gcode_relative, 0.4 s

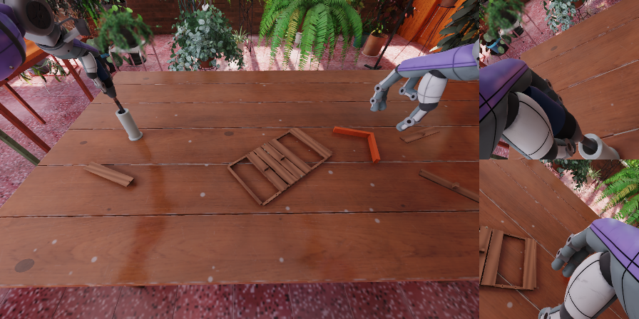R 485 -300 253, 0 0 -100, 98 21 0, 48, tips 15 15 124, 24 78 125, 6 78 125, -10 40 66. L 698 379 200, -1 -5 -100, -97 -24 2, 27, tips 15 -26 124, 22 -69 125, 4 -67 124, -12 -64 122. Base. Head -1 50. Camera 183 -1 479, 64 -1 -77, -1 -100 0

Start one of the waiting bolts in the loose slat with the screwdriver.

T1 G91 G1 X0.0 Y0.0 Z0.0 A0.0 B0.0 C0.0 S47.4
T2 G91 G1 X-0.4 Y2.0 Z50.9 A0.0 B0.0 C0.0 S12.4
T2 M100 (middle) -0.3 -0.1 -0.9
